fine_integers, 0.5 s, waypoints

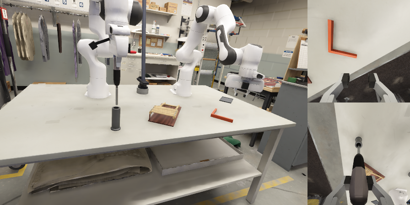R 571 -310 311, 0 3 -100, -100 -5 0, 27. L 592 422 169, -1 -1 -100, 61 79 -1, 35. Camera 1293 -425 406, -87 36 -33, 35 93 10
57132,-30966,31128,-22581,21539,415,2738,59157,42219,16895,-10129,-29688,170,3501

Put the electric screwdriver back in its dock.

57138,-30974,31166,-22576,21540,427,0,59640,42914,16968,-10059,-29672,100,5041
